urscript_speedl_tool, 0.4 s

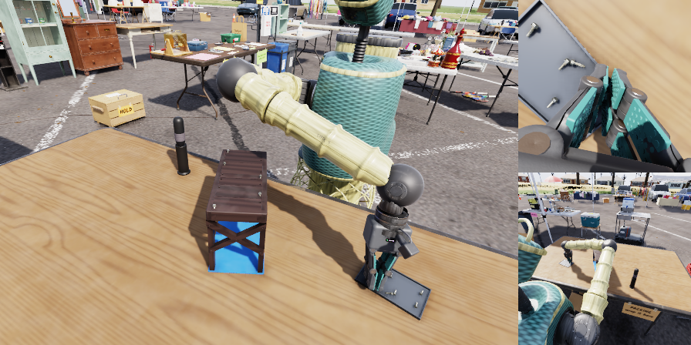R 291 533 422, -3 98 -20, -99 -1 13, 6. Base. Camera 564, 3 53 85, 100 -5 0

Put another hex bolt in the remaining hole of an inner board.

speedl(in_tool([0.012, 0.084, -0.128, 0.25, -0.11, 0.74]), a=5)
rq_move(255)
set_base([0.000, 0.000, 0.000])
